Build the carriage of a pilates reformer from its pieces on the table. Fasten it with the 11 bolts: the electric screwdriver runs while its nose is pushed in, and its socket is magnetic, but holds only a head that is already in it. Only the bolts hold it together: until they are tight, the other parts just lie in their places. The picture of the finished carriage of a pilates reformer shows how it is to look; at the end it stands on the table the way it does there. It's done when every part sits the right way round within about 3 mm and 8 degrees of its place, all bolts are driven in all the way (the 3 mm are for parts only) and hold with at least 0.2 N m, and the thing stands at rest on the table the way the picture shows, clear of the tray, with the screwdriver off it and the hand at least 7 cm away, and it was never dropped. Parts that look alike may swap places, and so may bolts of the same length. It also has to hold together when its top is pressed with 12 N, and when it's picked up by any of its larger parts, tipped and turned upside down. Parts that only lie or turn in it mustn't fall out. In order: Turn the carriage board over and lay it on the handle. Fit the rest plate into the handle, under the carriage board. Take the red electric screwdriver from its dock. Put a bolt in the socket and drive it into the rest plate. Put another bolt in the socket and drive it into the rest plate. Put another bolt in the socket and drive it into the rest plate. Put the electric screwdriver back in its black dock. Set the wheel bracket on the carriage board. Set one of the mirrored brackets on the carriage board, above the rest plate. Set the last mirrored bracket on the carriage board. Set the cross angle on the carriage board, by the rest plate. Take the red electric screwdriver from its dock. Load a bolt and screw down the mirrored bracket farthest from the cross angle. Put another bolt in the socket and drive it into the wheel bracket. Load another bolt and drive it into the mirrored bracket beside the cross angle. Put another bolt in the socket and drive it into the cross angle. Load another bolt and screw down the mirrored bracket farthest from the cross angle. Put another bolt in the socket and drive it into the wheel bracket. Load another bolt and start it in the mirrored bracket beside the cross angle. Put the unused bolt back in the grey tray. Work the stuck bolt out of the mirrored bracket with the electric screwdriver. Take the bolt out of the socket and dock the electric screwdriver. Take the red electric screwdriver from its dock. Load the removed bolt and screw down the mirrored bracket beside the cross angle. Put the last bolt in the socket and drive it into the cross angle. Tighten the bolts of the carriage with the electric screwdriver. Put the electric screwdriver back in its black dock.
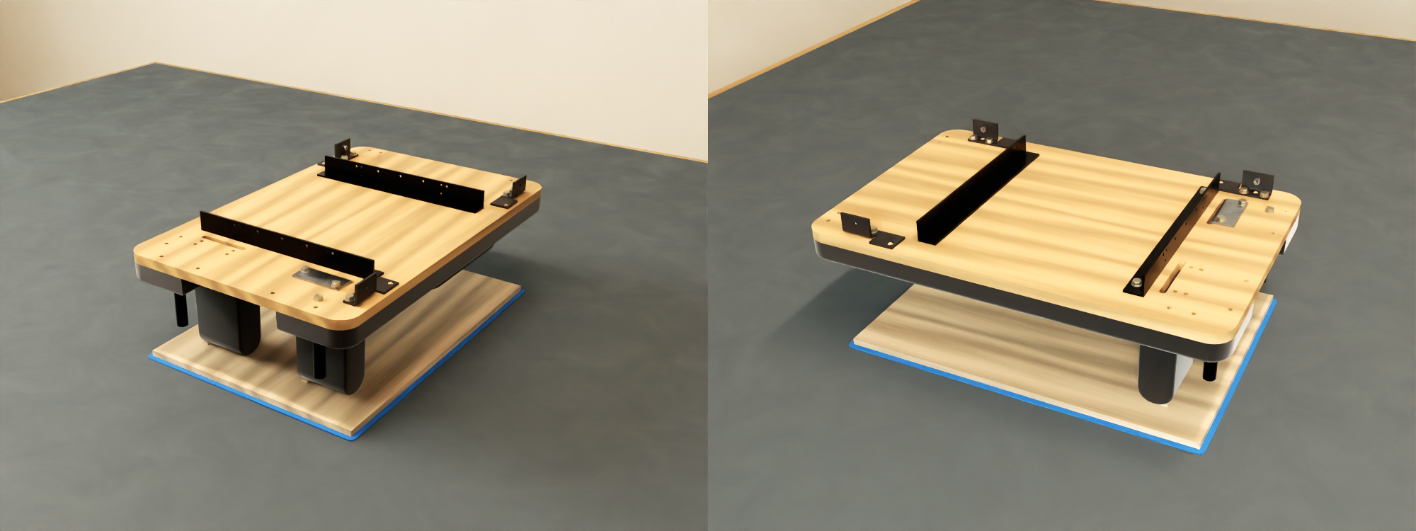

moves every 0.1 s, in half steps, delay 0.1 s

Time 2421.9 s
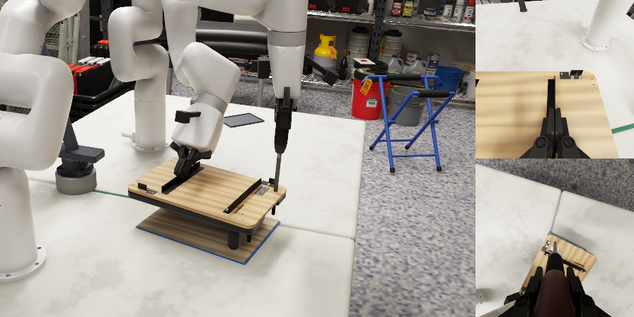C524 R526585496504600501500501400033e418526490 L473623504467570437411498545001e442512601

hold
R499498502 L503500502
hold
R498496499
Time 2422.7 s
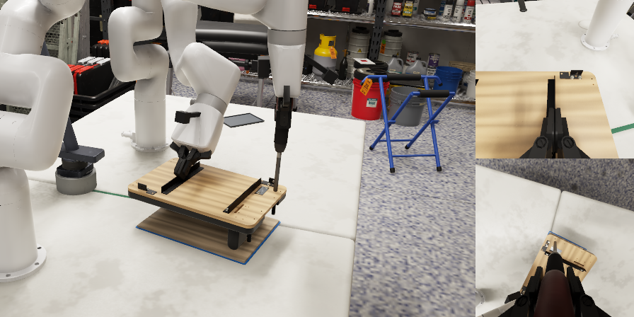C524 R526585496504600501500501400033e418526490 L473623504467570437411498545001e442512601

hold
hold
hold
hold
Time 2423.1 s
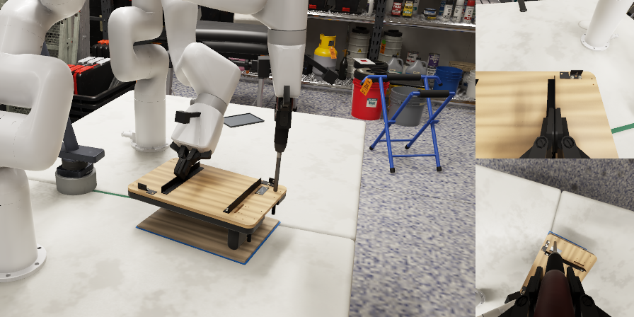C524 R526585496504600501500501400033e418526490 L473623504467570437411498545001e442512601

hold
hold
hold
hold
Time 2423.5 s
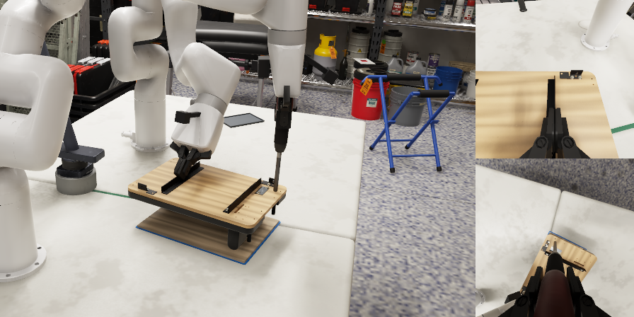C524 R526585496504600501500501400033e418526490 L473623504467570437411498545001e442512601

hold
hold
hold
hold
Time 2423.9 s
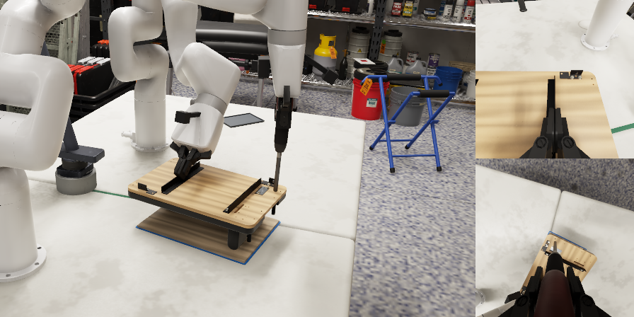C524 R526585496504600501500501400033e418526490 L473623504467570437411498545001e442512601

hold
hold
hold
hold
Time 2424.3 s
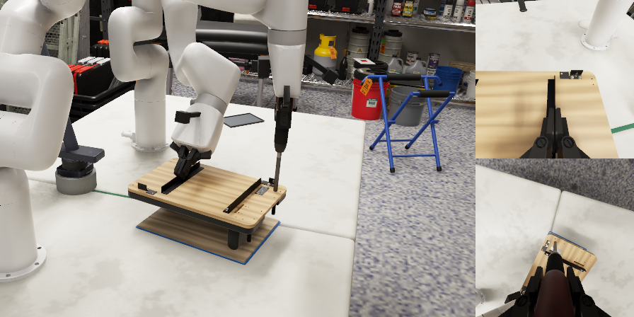C524 R526585496504600501500501400033e418526490 L473623504467570437411498545001e442512601

hold
hold
hold
hold
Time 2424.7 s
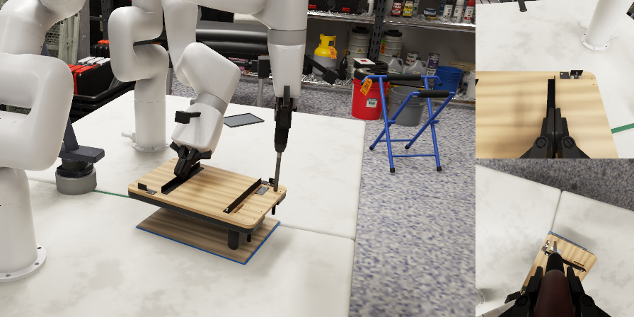C524 R526585496504600501500501400033e418526490 L473623504467570437411498545001e442512601

hold
hold
hold
hold
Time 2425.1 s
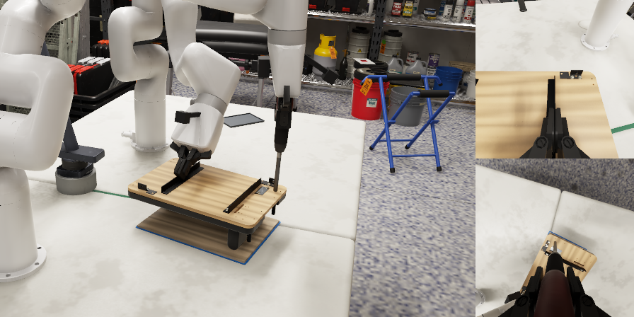C524 R526585496504600501500501400033e418526490 L473623504467570437411498545001e442512601

hold
hold
hold
hold
